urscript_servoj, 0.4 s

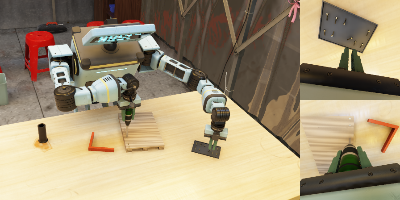R joints 122 13 -84 109 93 -95 96, 401 9 159, 0 0 -100, 0 -100 0, 38. L joints 109 40 -80 55 82 -88 -19, 647 385 56, 0 -2 -100, 57 82 -2, 9. Torso joints 358. Base. Camera 1657 -544 1150, -74 40 -54, 42 90 9
servoj([2.1210, 0.2293, -1.4724, 1.9012, 1.6204, -1.6628, 1.6692]) # right
rq_move(168) # right
servoj([1.9075, 0.6919, -1.3885, 0.9683, 1.4313, -1.5278, -0.3390]) # left
rq_move(235) # left
set_torso([0.358])
set_base([0.000, 0.000, 0.0000])

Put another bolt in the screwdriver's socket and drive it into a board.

servoj([2.1149, 0.2306, -1.4775, 1.9020, 1.6142, -1.6575, 1.6683]) # right
rq_move(254) # right
servoj([1.9119, 0.6849, -1.3915, 0.9330, 1.4206, -1.5271, -0.4349]) # left
rq_move(234) # left
